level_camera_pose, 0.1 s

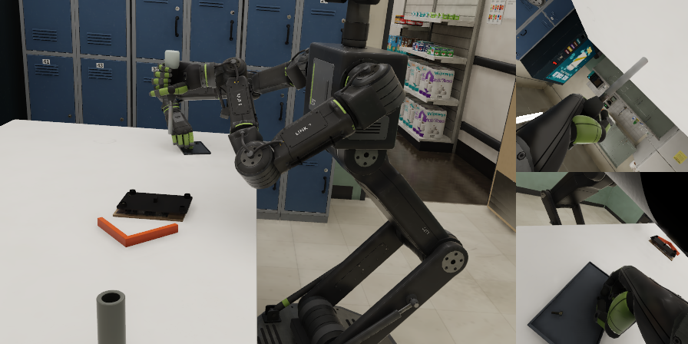R -215 507 1727, 15 98 8, 48 0 -88, 0, tips 18 36 106, 19 58 108, 6 43 74, -10 40 66, -21 39 59. L -262 216 1286, -78 5 -62, 61 -17 -78, 0, tips 35 -63 103, 20 -37 69, 5 -36 69, -9 -31 66, -22 -29 64. Base. Camera 507, 2 31 95, 100 -7 0
R446627682515598508548500412000t500500500i500500500m500500500r500500500l500500500 L434554572422505438561483422000t500500500i500500500m500500500r500500500l500500500 B500500500

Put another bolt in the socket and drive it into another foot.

Rr500500499l499500500 L439550580420506440558483421000t499499499i501493489m500491485r499489484l498489483
